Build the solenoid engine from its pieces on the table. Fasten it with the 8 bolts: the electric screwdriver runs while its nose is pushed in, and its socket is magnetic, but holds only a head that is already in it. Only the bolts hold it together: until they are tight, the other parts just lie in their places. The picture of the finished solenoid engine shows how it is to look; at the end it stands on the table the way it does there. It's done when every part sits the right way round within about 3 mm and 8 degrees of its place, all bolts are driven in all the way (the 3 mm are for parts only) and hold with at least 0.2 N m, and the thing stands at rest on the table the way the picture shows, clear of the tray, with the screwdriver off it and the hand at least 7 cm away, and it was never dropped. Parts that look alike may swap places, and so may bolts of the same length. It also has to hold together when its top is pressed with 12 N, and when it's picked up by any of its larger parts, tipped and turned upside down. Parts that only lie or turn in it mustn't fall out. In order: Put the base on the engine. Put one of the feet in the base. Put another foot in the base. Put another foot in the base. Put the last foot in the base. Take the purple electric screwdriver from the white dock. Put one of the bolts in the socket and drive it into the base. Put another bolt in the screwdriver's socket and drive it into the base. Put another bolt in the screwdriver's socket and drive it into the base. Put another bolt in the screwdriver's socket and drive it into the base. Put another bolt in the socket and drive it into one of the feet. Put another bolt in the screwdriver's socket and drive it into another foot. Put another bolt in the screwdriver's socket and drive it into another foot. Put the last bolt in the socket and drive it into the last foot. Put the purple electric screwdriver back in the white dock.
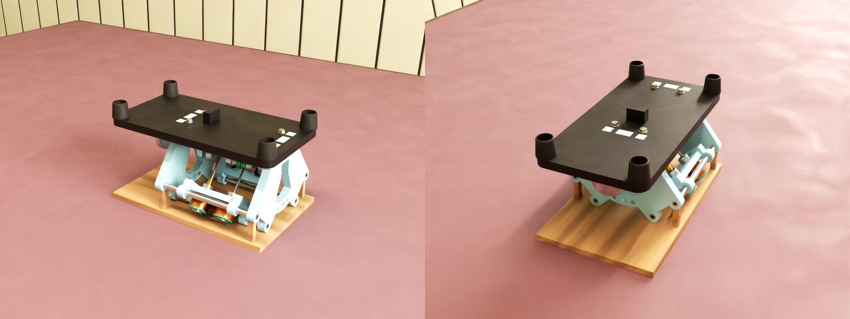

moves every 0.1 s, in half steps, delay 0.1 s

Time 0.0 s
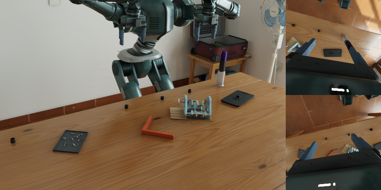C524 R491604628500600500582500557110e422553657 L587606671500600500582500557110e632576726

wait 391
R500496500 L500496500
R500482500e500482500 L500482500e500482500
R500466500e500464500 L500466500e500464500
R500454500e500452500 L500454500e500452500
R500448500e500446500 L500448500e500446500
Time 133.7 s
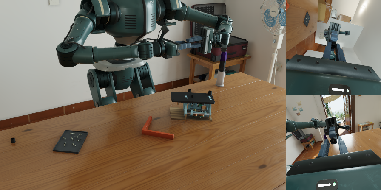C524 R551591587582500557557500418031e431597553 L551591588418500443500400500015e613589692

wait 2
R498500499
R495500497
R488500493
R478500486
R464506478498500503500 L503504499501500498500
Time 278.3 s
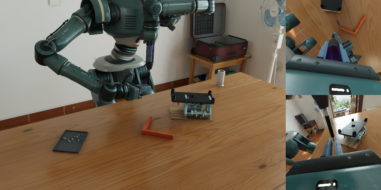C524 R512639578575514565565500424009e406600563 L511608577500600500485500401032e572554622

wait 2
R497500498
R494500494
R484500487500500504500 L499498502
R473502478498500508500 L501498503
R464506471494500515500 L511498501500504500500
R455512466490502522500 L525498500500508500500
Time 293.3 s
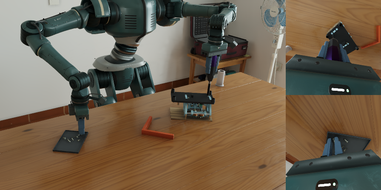C524 R446671526500600500530500405009e393582567 L580621584499600500418499443032e607567655

R500506500
R500504500
hold
hold
R500500500500500500490
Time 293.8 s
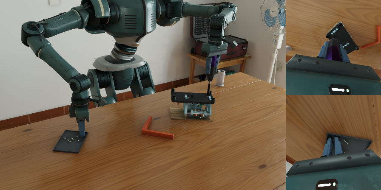C524 R446672526500600500530500405009e393582567 L580621584499600500418499443032e607567654

hold
hold
hold
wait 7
R498498499
R498494499500498500500
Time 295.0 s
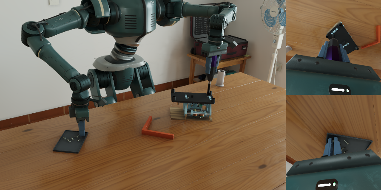C524 R446672526500600500530500405006e393582567 L580621584499600500418499443032e607567654

R497490496500496500500
R496488486500490500500
R494490474500484500500
R496496466500476500500
R495498460500472500500
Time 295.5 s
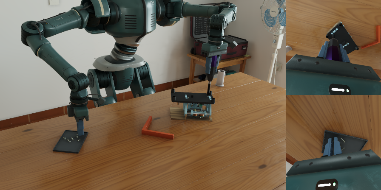C524 R445670523500600500537500407006e393582567 L580621584499600500418499443032e607567655

R492498457500470500500
R493500459500470500500
R493504464498474499500
R493508471497480501500
R495510484499490502500
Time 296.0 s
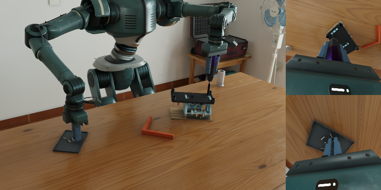C524 R443670512500600500561500421006e398584564 L580621584499600500418499443032e607567655

R497512494500496500500
R498510499
R500506500500500500515
R501502498500500500506
hold
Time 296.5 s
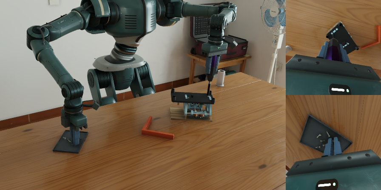C524 R442672510500600500565500424006e399585563 L580621584499600500418499443032e607567654

hold
hold
hold
R500498500
R500494500
R498488499500500500497
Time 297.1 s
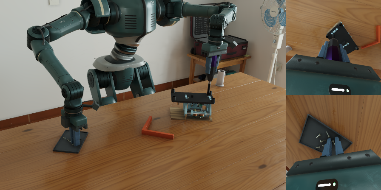C524 R442672510500600500565500424012e400586563 L580621584499600500418499443032e607567655

R497480498500500500507
R493474496
R489476491
R490480490
R492486493
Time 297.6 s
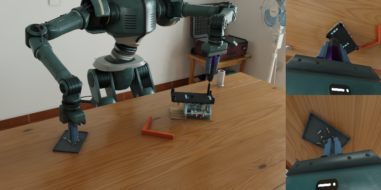C524 R441667508500600500565500424009e398584563 L580621584499600500418499443032e607567654

R496490495
hold
hold
hold
hold
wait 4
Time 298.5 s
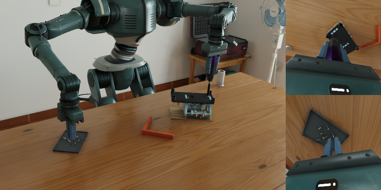C524 R440665507500600500565500424009e398583563 L580621584499600500418499443032e607567654

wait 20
R500502500
R499510502500498500500
R499518502
R500524500500498500500
R500524500500498500500
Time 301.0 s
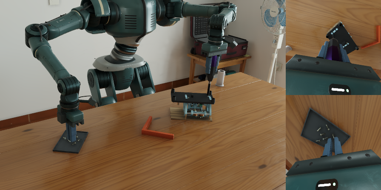C524 R440668507500600500566500425009e398584563 L580621584499600500418499443032e607567655

R500520500
R500516500
R500512500
R500506500
R500502500
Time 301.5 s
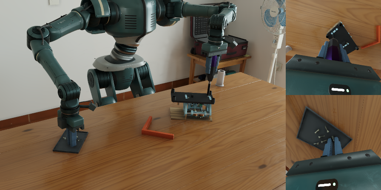C524 R440672507500600500567500425009e400586563 L580621584499600500418499443032e607567655

R500502500500500500491
R500500500
hold
hold
hold
